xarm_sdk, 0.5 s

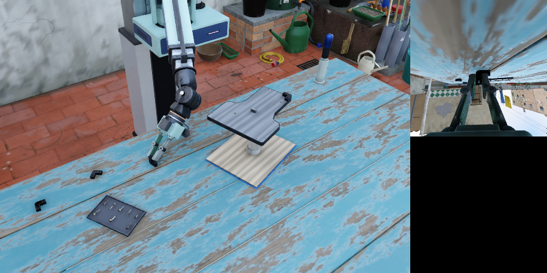R 502 -350 29, 19 -74 -65, 97 24 0, 12. Base. Camera 1348 -706 878, -63 42 -65, 55 83 0
arm.set_servo_cartesian([501.7, -350.2, 29.2, -179.8, 49.8, 104.4])
arm.set_gripper_position(105)
base.move(0.0, 0.0, 0.0)

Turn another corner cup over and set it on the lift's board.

arm.set_servo_cartesian([501.0, -349.7, 27.7, -180.3, 50.1, 103.9])
arm.set_gripper_position(231)
